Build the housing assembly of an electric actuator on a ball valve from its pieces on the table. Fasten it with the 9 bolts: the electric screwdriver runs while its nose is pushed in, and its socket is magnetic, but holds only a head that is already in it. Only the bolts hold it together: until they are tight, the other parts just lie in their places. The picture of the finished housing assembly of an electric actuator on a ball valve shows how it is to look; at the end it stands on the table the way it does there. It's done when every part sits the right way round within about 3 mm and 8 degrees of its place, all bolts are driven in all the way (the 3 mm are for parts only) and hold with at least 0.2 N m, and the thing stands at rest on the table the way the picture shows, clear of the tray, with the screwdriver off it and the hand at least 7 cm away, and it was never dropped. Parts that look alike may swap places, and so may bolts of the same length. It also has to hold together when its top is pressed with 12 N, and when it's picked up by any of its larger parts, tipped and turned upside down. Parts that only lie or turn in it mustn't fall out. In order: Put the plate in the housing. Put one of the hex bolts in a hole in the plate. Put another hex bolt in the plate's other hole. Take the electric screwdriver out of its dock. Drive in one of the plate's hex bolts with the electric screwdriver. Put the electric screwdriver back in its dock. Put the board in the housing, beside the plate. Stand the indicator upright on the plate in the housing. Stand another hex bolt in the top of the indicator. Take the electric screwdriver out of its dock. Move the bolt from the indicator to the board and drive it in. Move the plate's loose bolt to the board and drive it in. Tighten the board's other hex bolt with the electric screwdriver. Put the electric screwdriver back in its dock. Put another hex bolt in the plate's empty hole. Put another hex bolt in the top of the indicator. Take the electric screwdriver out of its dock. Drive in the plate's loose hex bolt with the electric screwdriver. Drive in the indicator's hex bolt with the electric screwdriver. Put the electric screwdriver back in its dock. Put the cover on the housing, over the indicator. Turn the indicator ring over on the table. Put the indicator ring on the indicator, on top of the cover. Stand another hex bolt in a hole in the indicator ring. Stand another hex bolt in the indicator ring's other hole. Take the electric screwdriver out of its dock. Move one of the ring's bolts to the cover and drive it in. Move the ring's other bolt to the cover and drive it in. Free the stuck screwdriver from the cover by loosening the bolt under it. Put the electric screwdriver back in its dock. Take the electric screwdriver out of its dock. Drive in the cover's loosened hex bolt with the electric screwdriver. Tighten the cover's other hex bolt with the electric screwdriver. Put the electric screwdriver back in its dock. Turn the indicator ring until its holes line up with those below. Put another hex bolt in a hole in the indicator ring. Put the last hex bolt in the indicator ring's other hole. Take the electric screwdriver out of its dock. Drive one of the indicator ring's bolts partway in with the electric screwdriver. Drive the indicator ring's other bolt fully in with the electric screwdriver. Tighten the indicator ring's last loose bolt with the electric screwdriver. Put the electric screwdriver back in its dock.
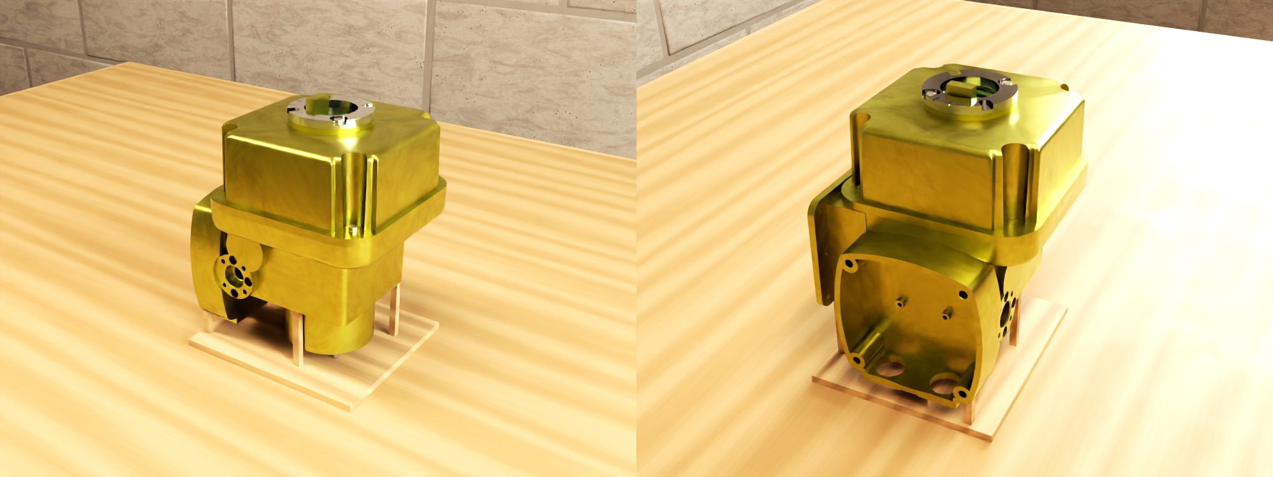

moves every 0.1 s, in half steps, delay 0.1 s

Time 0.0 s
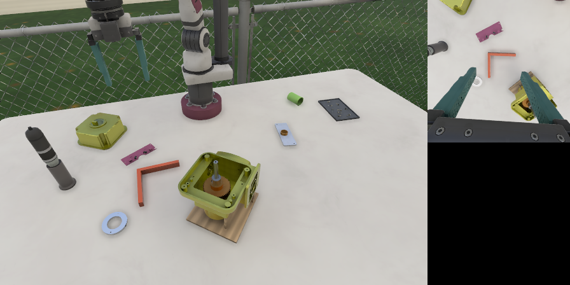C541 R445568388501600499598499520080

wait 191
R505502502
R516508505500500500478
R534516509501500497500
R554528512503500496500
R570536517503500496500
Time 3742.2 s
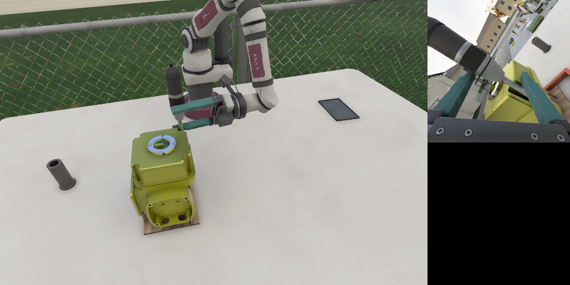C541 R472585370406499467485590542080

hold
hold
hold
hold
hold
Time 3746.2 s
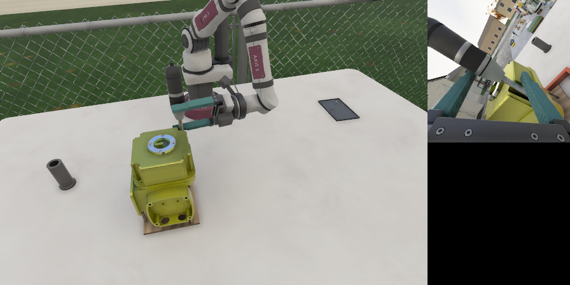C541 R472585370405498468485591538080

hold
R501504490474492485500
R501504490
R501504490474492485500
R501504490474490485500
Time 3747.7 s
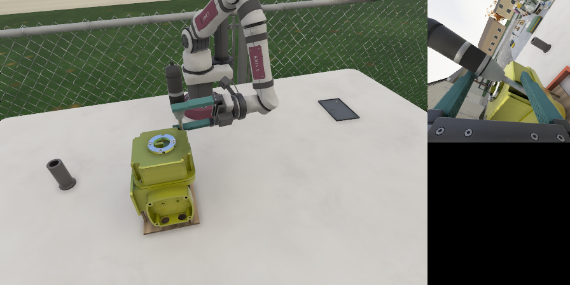C541 R472585371405498469486592536080

hold
R501504488
R501506488474490485500
hold
R501506488474490485500
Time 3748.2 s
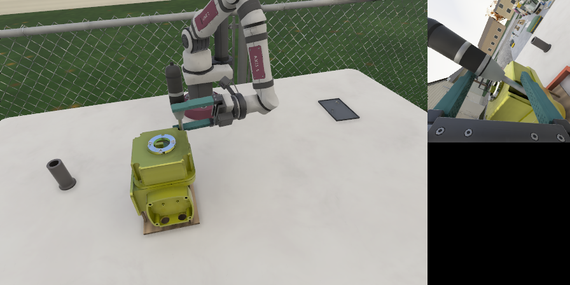C541 R472585371405498469487593535080

hold
hold
hold
hold
hold
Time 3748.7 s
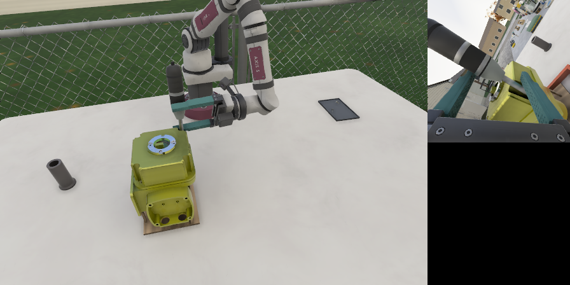C541 R472585371405497469487593534080

hold
hold
hold
hold
hold
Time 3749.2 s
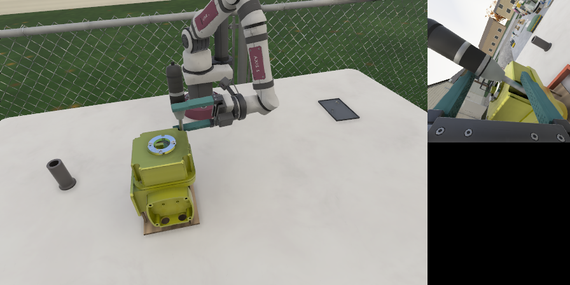C541 R472585371405498469487593534080

hold
hold
hold
R500504491476490486500
R500504491475490484500
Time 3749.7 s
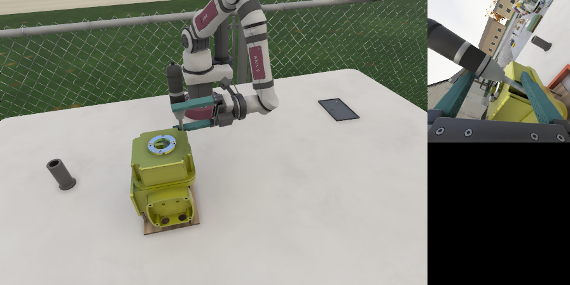C541 R472585371405498469487593534080

hold
hold
R501504488476490486500
hold
hold
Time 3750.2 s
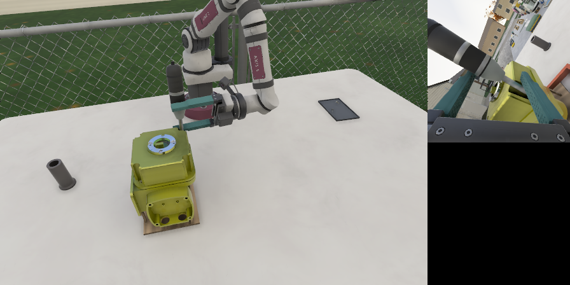C541 R472585371405498470488594533080

hold
hold
hold
hold
hold
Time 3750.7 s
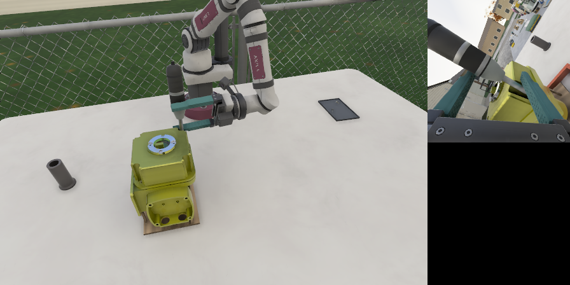C541 R472585371405498470488594533080

hold
hold
hold
hold
R501504490475490487500
